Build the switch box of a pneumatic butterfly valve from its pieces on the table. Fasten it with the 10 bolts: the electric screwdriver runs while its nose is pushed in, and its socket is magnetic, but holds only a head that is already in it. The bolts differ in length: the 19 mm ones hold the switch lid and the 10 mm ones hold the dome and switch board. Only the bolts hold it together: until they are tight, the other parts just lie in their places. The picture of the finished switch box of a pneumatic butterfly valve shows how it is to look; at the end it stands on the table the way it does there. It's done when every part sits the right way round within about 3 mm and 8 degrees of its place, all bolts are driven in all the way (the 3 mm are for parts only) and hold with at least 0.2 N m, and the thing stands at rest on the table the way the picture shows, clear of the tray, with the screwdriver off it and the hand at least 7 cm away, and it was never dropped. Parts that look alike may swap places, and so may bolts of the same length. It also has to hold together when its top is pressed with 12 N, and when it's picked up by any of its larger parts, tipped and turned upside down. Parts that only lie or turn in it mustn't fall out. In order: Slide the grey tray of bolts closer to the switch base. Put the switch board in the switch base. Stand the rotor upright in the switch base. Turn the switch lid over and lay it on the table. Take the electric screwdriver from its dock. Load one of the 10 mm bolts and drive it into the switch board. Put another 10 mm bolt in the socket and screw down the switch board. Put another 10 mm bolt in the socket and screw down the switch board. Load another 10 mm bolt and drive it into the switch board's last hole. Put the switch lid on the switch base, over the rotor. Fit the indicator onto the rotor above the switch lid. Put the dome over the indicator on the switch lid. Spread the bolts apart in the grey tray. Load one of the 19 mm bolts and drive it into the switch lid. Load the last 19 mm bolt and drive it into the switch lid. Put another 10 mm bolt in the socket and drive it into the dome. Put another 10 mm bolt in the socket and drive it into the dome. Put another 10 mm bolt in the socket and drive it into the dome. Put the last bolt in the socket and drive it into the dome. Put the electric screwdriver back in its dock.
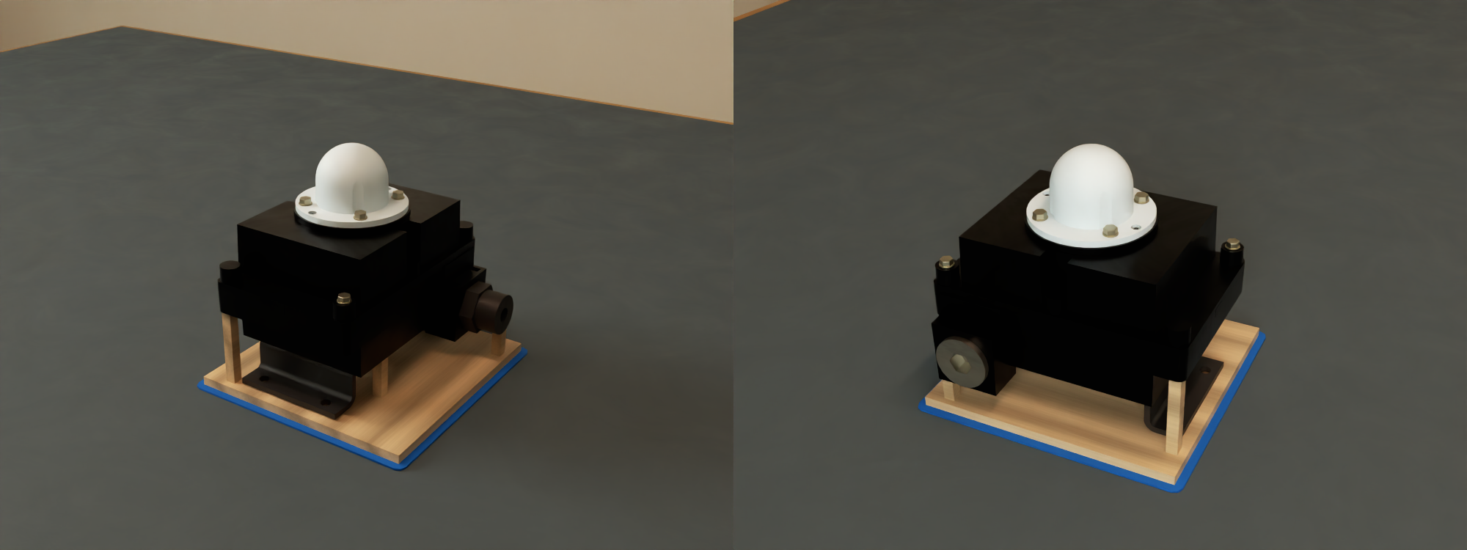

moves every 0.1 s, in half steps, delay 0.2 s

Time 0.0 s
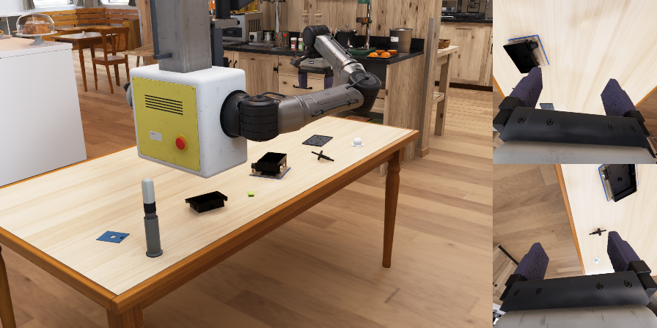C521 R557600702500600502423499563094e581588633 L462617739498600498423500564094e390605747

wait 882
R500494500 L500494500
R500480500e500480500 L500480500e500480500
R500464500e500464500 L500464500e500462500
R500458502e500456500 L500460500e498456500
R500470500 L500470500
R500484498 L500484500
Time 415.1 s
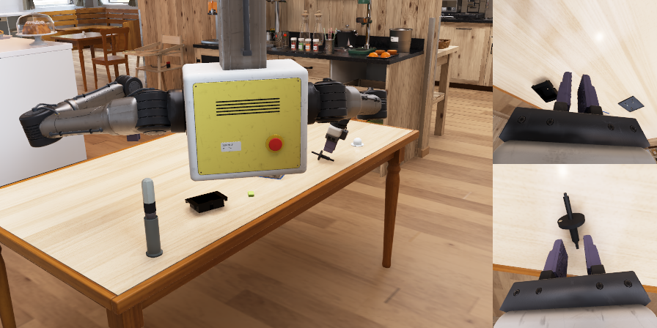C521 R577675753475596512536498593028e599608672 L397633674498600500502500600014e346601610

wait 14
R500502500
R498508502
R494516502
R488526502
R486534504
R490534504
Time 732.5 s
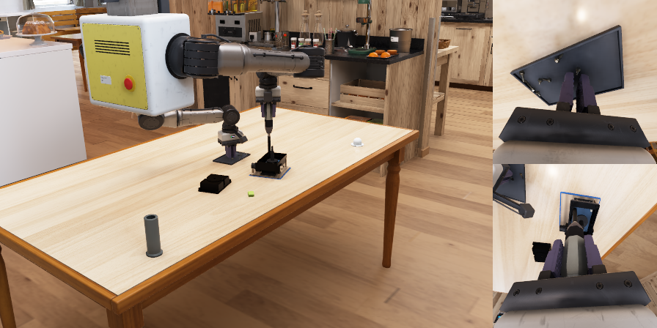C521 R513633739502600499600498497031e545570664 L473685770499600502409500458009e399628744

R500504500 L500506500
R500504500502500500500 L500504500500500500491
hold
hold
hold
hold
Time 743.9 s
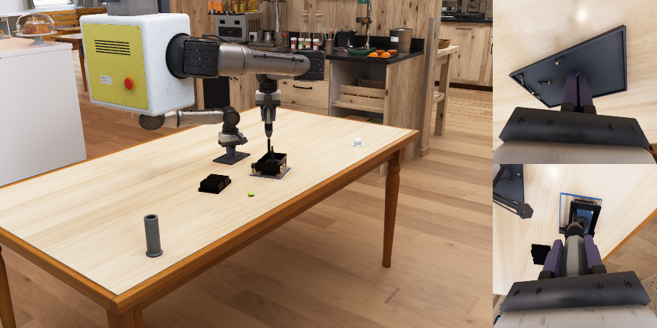C521 R513636738502600500600498497031e545572663 L473686770499600502409500458001e399628743

hold
hold
R498510496
hold
hold
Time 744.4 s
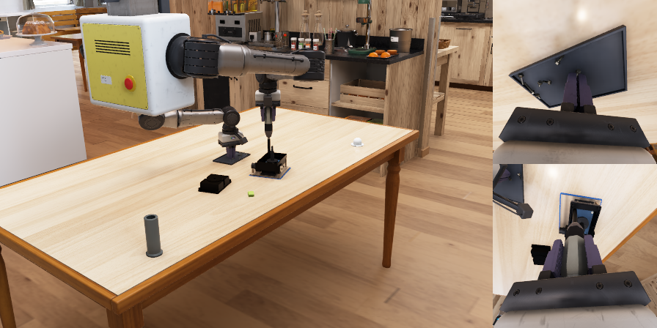C521 R513637738502600500600498497031e545573663 L473686770499600502409500458001e399628743

R498512496
hold
hold
hold
hold
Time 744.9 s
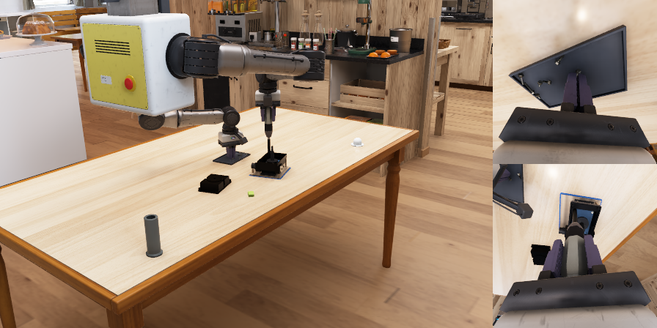C521 R513637738502600500600498497031e545573663 L473686770499600502409500458001e399628743

hold
hold
hold
Re477628473
hold
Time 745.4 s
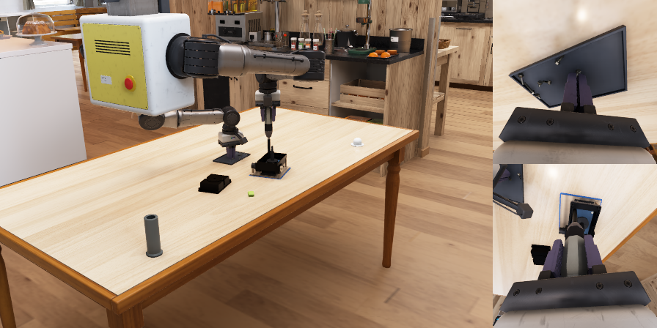C521 R513637738502600500600498497031e545573663 L473686770499600502409500458001e399628743

R502514494
hold
hold
hold
hold
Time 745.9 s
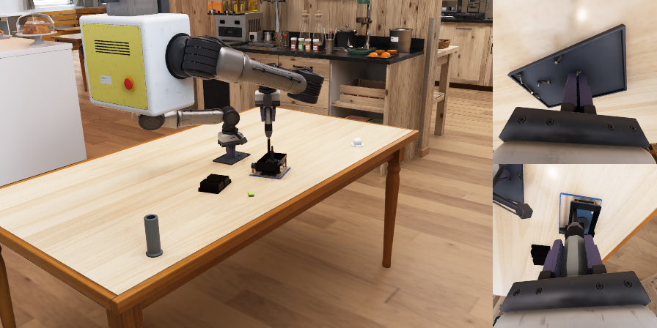C521 R513637738502600500600498497031e542588660 L473686770499600502409500458001e399628743

hold
hold
hold
hold
hold
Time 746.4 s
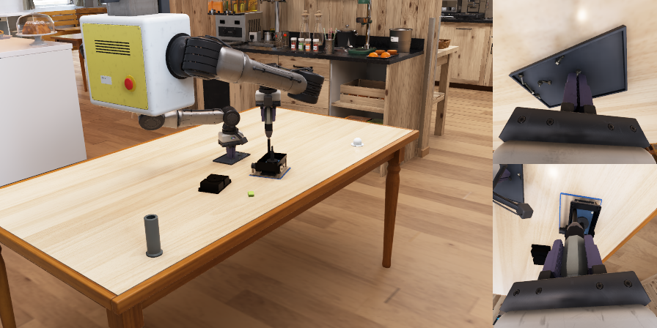C521 R513637738502600500600498497031e542588660 L473686770499600502409500458001e399628743

hold
hold
hold
hold
hold
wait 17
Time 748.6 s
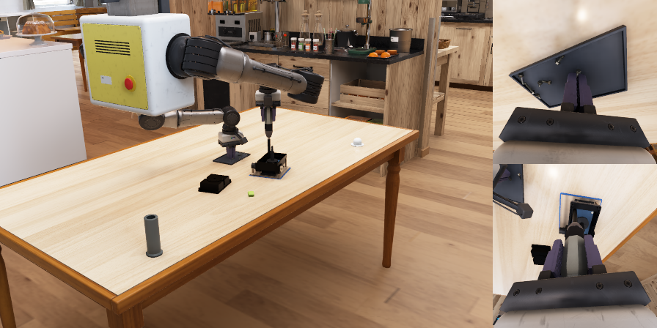C521 R513637738502600500600498497031e542588660 L473686770499600502409500458001e399628743

hold
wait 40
L498500498
L498490498502502500500
L498478498502508498500
L500468496506528494500e477492519
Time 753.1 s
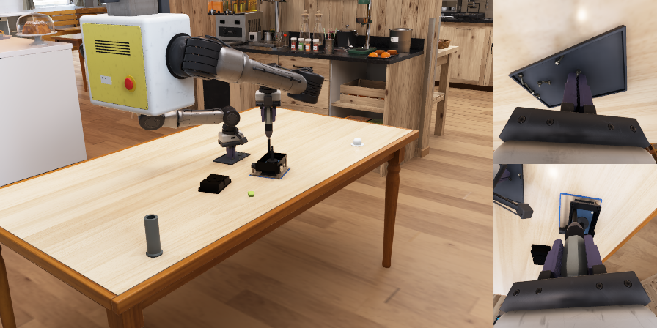C521 R513637738502600500600498497031e542588660 L473686770499600502409500458001e399628743

L500466496510550490500
L502472494516570487500
L504482492518584485500
L504490488524590487500
R498510496 L504492488528590489500e457484529
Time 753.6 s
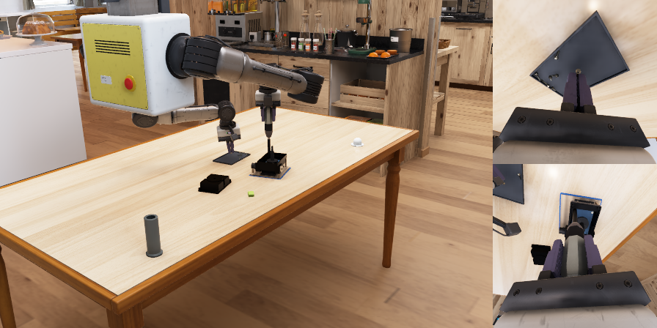C521 R513637738502600500600498497031e542588660 L474679770509599510401510496001e393627748

R498506496 L504492490534588491500
R500500496 L504490492538588493500
R500488496 L504492490542586495500
R500474496 L504490490546584497500
R500452496 L504490490550582500500e475472529
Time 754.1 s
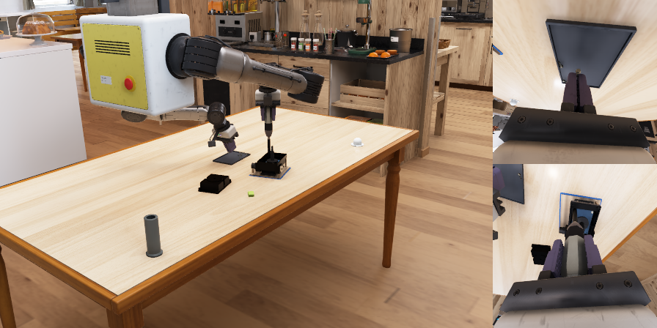C521 R513636738502600500600498497031e542588660 L476676769530592523430506571001e382623754

R498434502 L504490492554580502500
R486432512 L504488494558578502500
R467438519 L504488492562574504500
R441452532 L504490490566570506500
R421462544 L506490490570566508500
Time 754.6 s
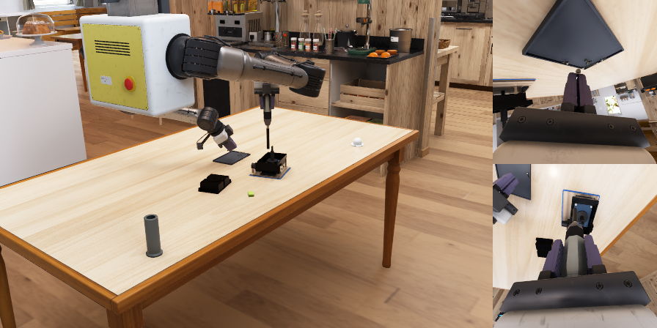C521 R511623739502600499600498497031e544583662 L479672767551579535493464593001e376617761

R408470551 L506488492572564510500e499480516
R406472553 L504486490574560510500
R410474553500498500500 L502486492578556512500
R416474549 L502488490580550513500
R437482538 L504488490584546513500e512486508
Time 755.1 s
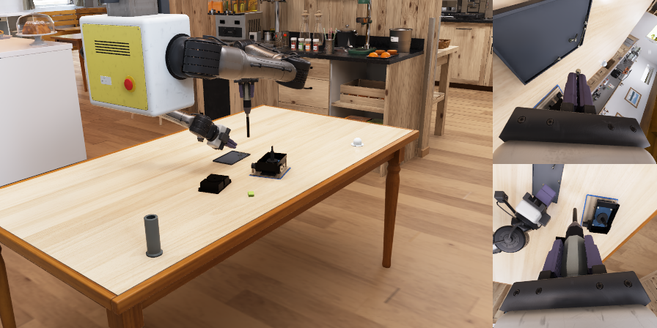C521 R491614750502600499600498497031e534579677 L481668763569558544540419543001e375612765

R459488525 L504486488586542515500
R484494511 L504486490588538517500
L504488490588534517500
R502500500 L502488490590528517500
R502500498 L500488488592524517500e528494501
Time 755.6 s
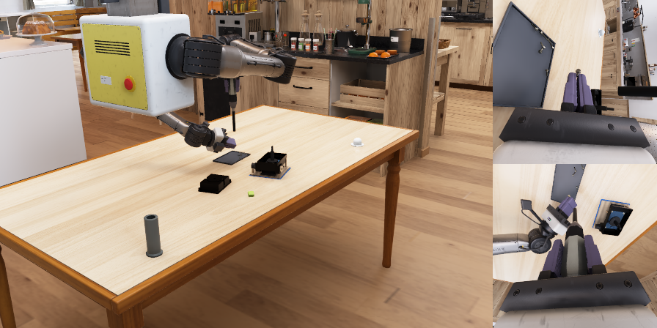C521 R479611757502600499600498498031e523576688 L482665759581532549553425461001e378609767

L500488490592518517500
R500500498 L502490492584514515500
L502494492566510512500
R500500500 L502496494544506507500
L500498498522502505500
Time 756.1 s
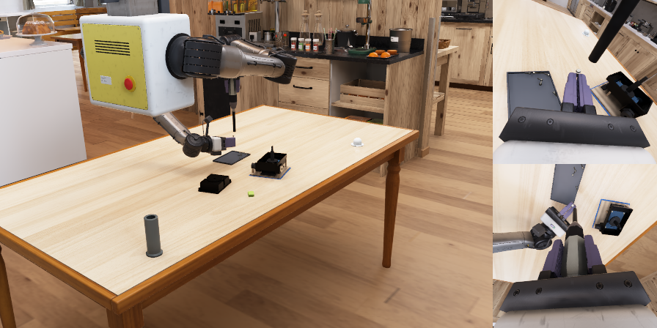C521 R479611757502600499600498498031e523577688 L482664755588504548548488413001e385609766

hold
hold
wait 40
L502496502
L504488502
L504484502
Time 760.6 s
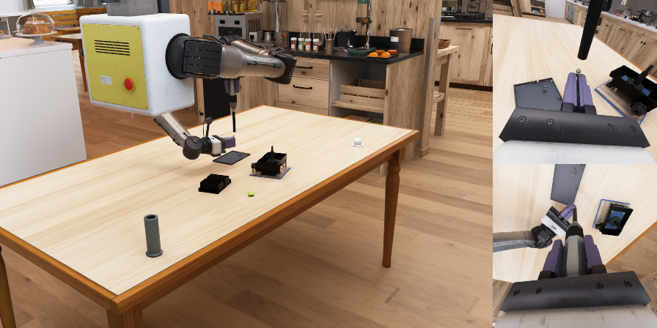C521 R479612757502600499600498498031e523577688 L482664755588501547547498412001e386609766

L504482500e504486508
L502486500
L500488500
L500494502
L502496502
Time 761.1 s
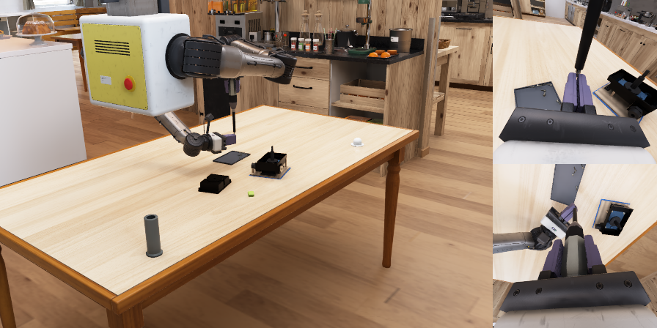C521 R479612757502600499600498498031e523577688 L483660755588501547547498412001e386606767

L504498504
L504498504
L502498502498502506500
L498498498491502516500
L494498498487500522500
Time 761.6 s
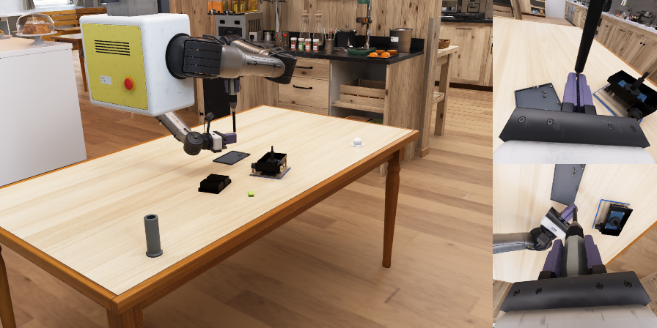C521 R479611757502600500600498498031e523576688 L483659755588501547547498412001e386606768

L494498496487500522500
L496498496491500516500
L496498498
hold
hold
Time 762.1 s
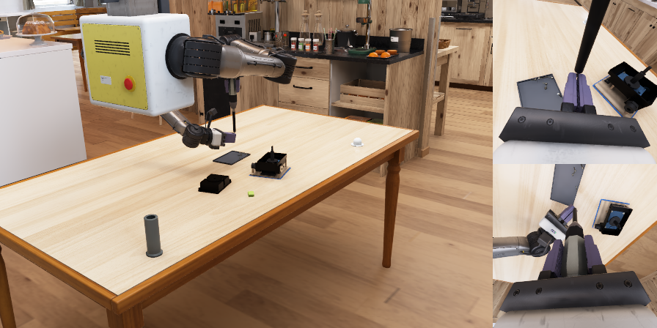C521 R479611757502600499600498498031e523576688 L482659755587519546547497412001e385601771

hold
hold
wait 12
R500500500500484500500 L500500500
R500500500500452500500
R500500500500426500500
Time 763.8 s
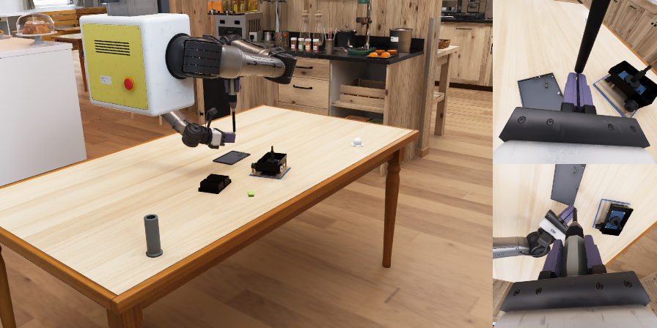C521 R479611757501600499600498498031e523577688 L482659755587520546547497412001e384601771

R500500500500418500500e506482500
R500500500500454500500e508474500
R502498500500526500500
R502498502500584498500
R500500502500608498500
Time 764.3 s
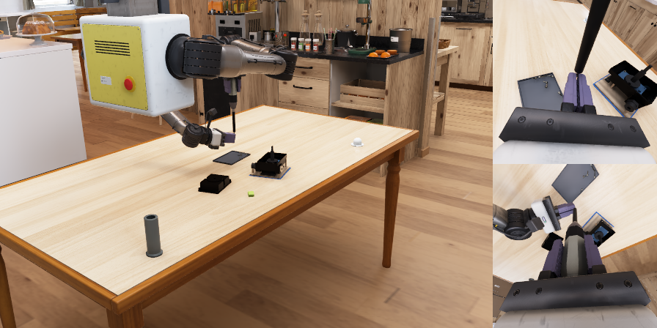C521 R479612756502600500589499546031e524573688 L482660755587520546547497412001e384601771

R498500502500612498500
R500500500500612500500
R502498500500592500500e498506498
R502498500500550500500 L500498502
R500498500500516500500
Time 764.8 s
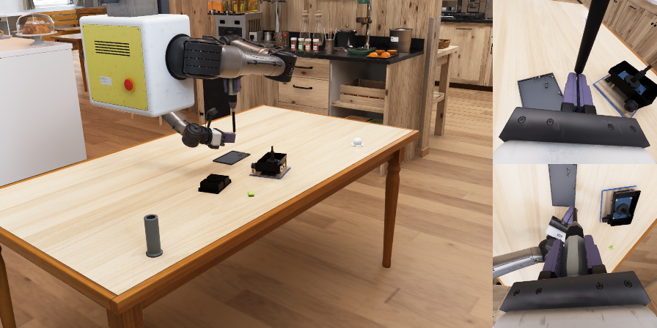C521 R479611758501600498592498462031e523576688 L482659755587520546547498412001e384601771

L500500502
R500498500 L500498500
hold
hold
hold
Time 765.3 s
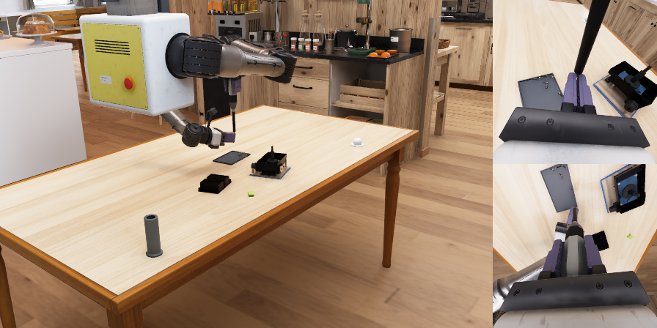C521 R479611758501600499581499442031e523576688 L482659755587520546547498412001e384601771

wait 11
L500500502
R500498500500498500500 L500502502
R500498500500464500500
R500498500498420500500 L500502500
R500498500498394500500
R500498500498390500500
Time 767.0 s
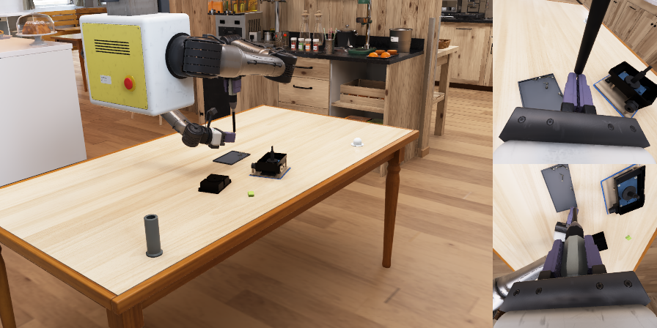C521 R479612758501600499586499449031e523576688 L482659755587520546547498412001e384601771

R500498500500414500500
R502498500500446500500
R502496500500466500500
R500496500500472498500
R500498500500474498500
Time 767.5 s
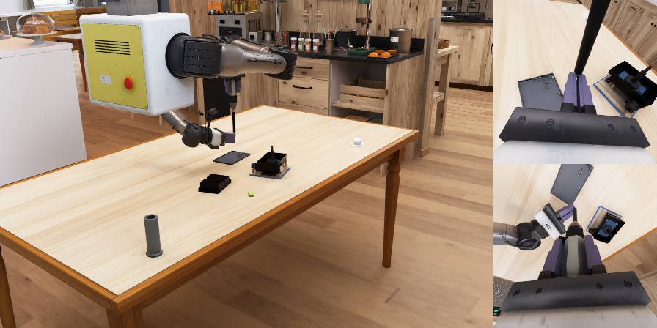C521 R479612757501600500596499527031e524573688 L482659755587520546547498412001e384601771

R500498500500474500500
R500498500500472500500e504482502
R496498500500470498500e508416506
R500498500500480498500e508394506
R504494500
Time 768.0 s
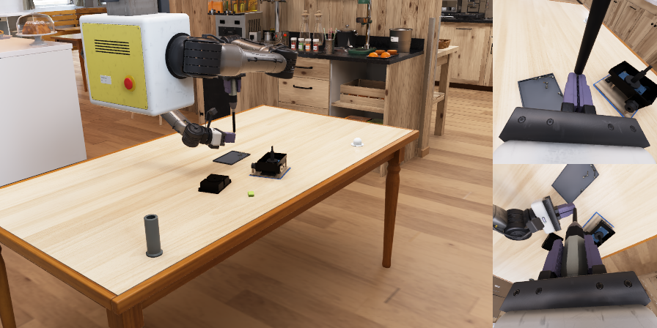C521 R479612756502600500588499547031e525572688 L482659755587520546547498412001e384601771

R504498500 L502500500
hold
hold
hold
hold
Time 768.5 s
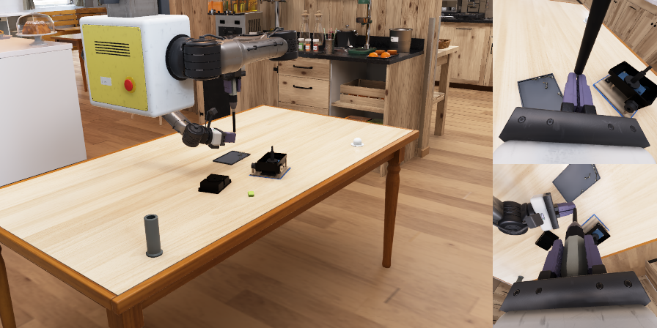C521 R479612756502600500584498555031e526559689 L482659755587520546547498412001e384601771

hold
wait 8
L500500500500500500514
L500500500500500500508
hold
hold
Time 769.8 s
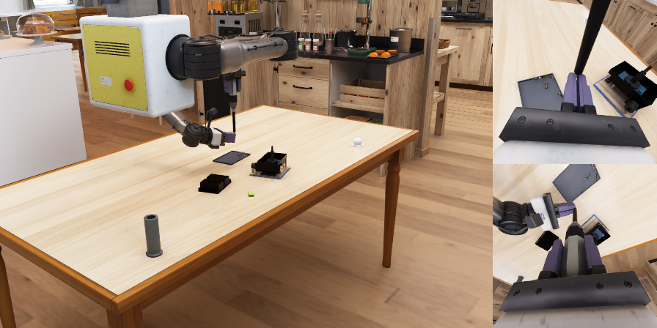C521 R479612756502600500584498555031e526559689 L482659755587520546547498412001e384601771

hold
L494502498
L488506494e498498498
L486508492
L488508492
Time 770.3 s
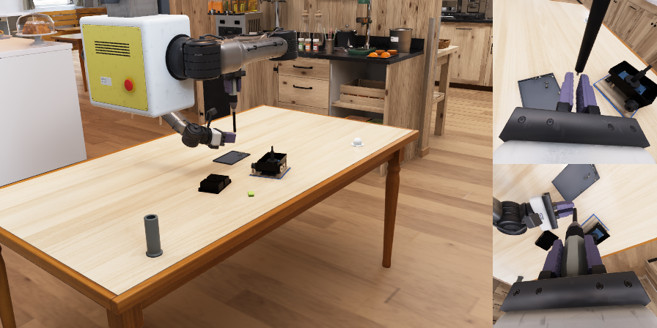C521 R479612756502600500584498555031e526558689 L481660755587520546547498412009e384601771

L492506496
hold
hold
hold
hold
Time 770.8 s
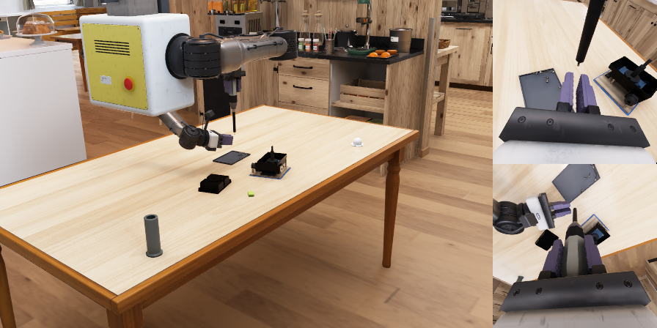C521 R479612756502600500584498555031e525558689 L479661753587520546547497412009e383602771

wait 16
R506498496500502500500
R514498486500506500500
R533498469500512500500
R552496448500520500500e554492450
R568494434500528500500
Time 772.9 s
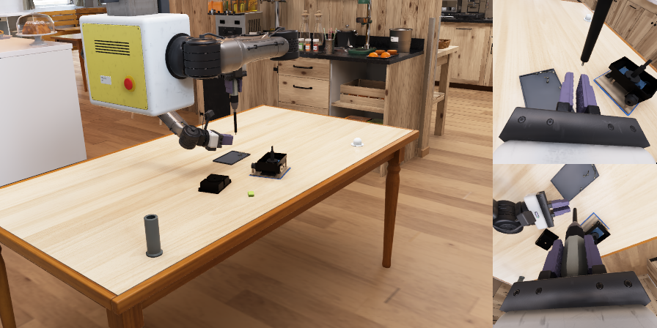C521 R482612753502600500586498551031e529558686 L479661753587520546547498412009e383602771

R572494428500532500500
R574496426498532502500
R574498424498532502500e559494416
R576496426500532500500
R574496428500532500500
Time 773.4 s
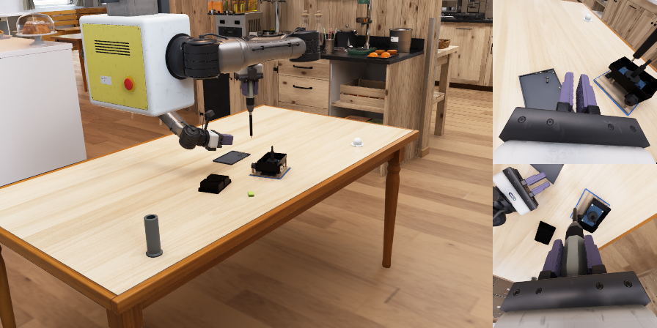C521 R498611737502600500595498530031e542557671 L479661753587520546547498412009e383602771

R570502432498530500500
R562510440498526500500
R552524452500520500500e522506441
R537540465500516500500
R521552479 L500500500
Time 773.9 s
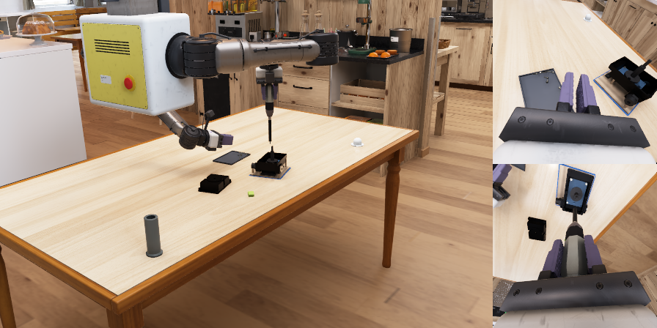C521 R515612721502600499600498504031e553557649 L479661753587520546547497412009e383601770

R506558492500504500500
R500558498
R500554502
R500542502
R500528500
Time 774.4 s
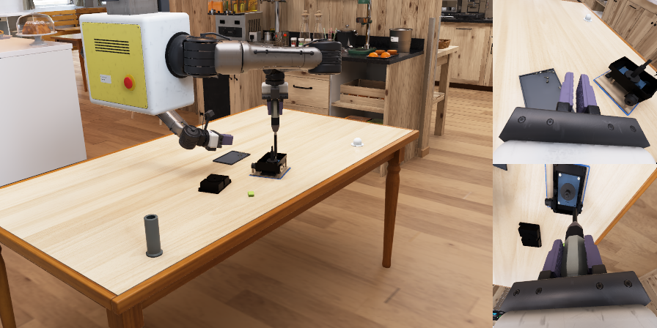C521 R519626717502600499600498498031e555563644 L479661753587520546547498412009e383601770

R500514500
R500504500
hold
hold
hold
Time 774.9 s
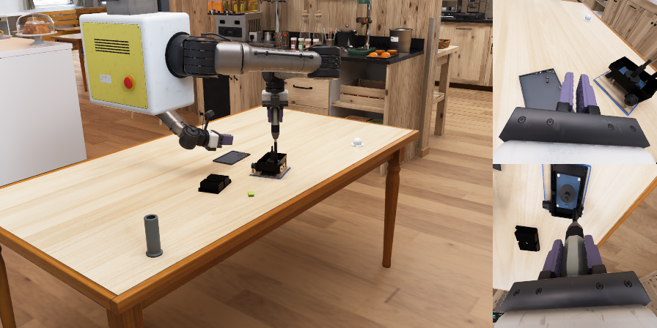C521 R519632717502600499600498498031e554567644 L479661753587520546547498412009e383601770

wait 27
R500500500
hold
R500500498
R500500498
R500502500
hold
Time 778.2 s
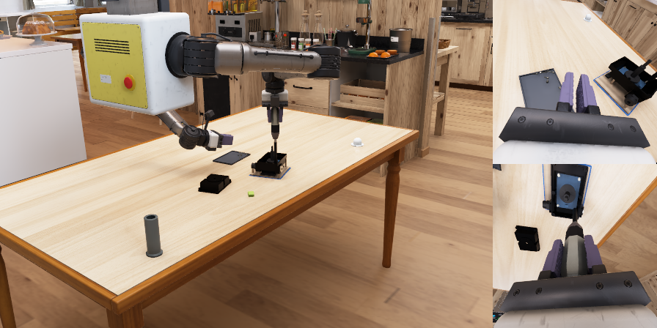C521 R519632717502600499600498498031e554567644 L479661753587520546547498412009e383601770

hold
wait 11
R500500500
R500502500
hold
R500502500
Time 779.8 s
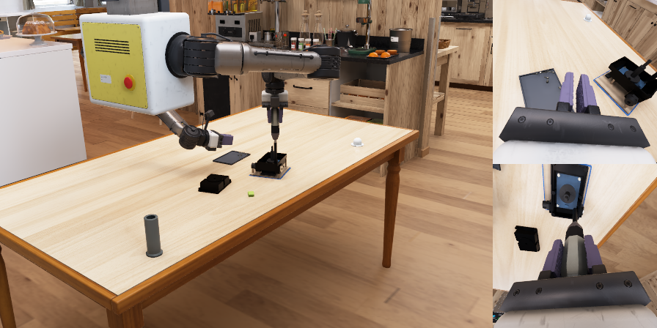C521 R519633717502600499600498498031e554567644 L479661753587520546547498412009e383601770

hold
R500502500
hold
R500500500
hold
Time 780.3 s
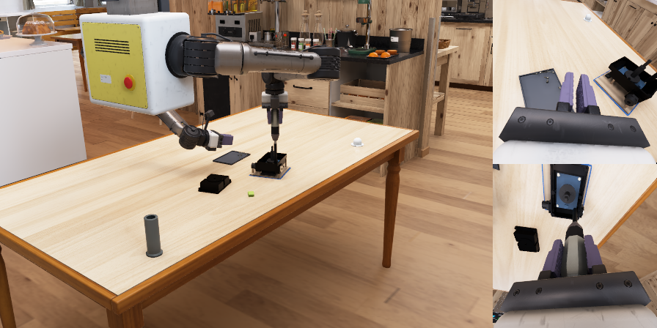C521 R519634717502600499600498498031e554568644 L479661753587520546547498412009e383601770

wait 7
R500502500
R500508500
R500512500
R500512502
R500514500
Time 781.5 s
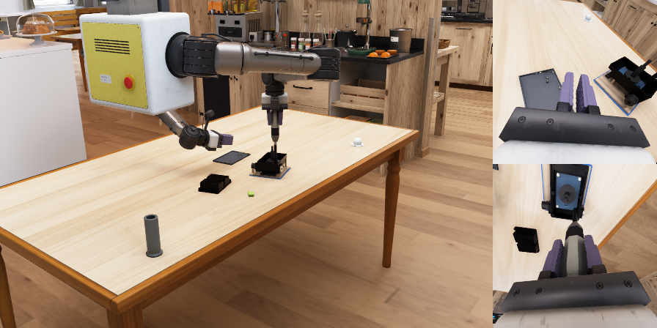C521 R518635717502600499600498498031e554569644 L479661753587520546547498412009e383601770

hold
R498508496
R498508496
hold
R498510498
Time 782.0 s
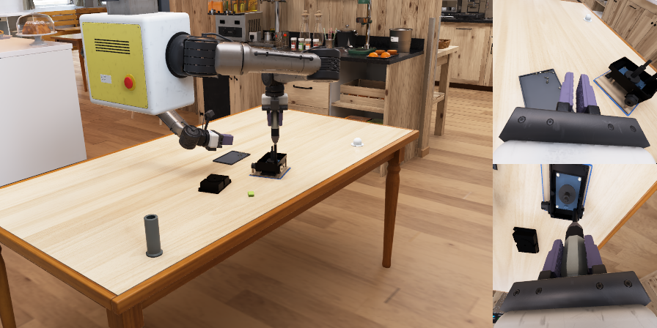C521 R518635717502600499600498498031e554569644 L479661753587520546547498412009e383601770

hold
hold
hold
hold
R500510498
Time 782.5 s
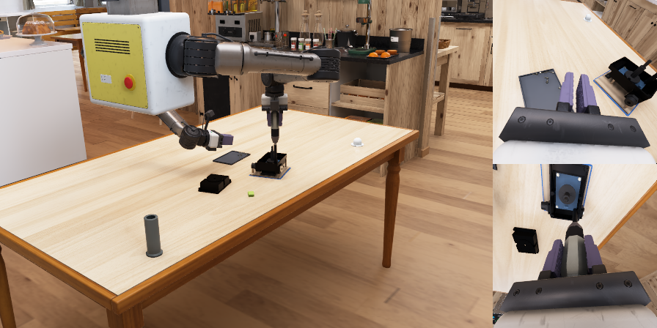C521 R518636717502600499600498498031e554569644 L479661753587520546547498412009e383601770

hold
R498510498
R498510498
hold
hold
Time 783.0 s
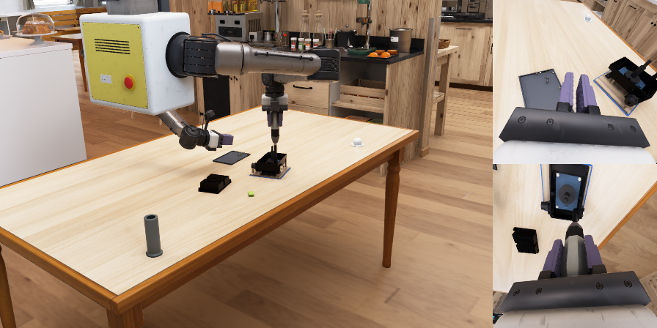C521 R518636717502600499600498498031e554569644 L479661753587520546547498412009e383601770

R498510498
R498512498
hold
hold
hold
